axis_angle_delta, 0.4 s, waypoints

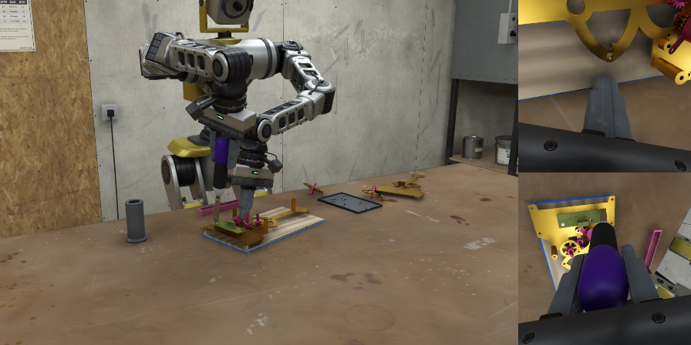R 559 -248 191, -31 4 -95, -84 -48 26, 34. L 456 -149 19, 7 -21 -98, -1 -98 21, 0. Base. Camera 1568 -702 450, -85 46 -25, 47 88 -1

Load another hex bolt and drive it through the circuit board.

right position: 0.2 0.0 -0.1; rotation: 0.46 0.89 0.00 0.1; gripper: 0.0
left position: -0.1 0.3 -1.9; rotation: 0.65 0.73 0.19 0.8
base: 0.0 0.0 0.0
